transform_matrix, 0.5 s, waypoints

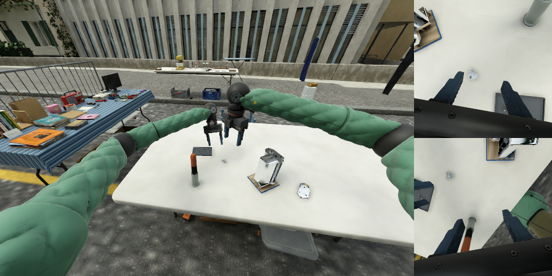R 692 -30 311, 0 0 -100, -71 -70 0, 70. L 862 59 153, -34 -22 -91, 4 97 -25, 69. Base. Camera 154 12 677, 82 12 -56, 14 -99 0
right matrix: 0.700 -0.714 0.003 0.692 -0.714 -0.700 0.000 -0.030 0.002 -0.003 -1.000 0.311; gripper: 0.070
left matrix: -0.938 0.044 -0.344 0.862 0.128 0.966 -0.225 0.059 0.322 -0.255 -0.912 0.153; gripper: 0.069
base: 0.000 0.000 0.000

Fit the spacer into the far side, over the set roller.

right matrix: 0.700 -0.714 0.003 0.692 -0.714 -0.700 0.000 -0.031 0.002 -0.002 -1.000 0.311
left matrix: -0.809 0.529 -0.256 0.878 0.502 0.849 0.167 0.005 0.306 0.007 -0.952 0.083; gripper: 0.073
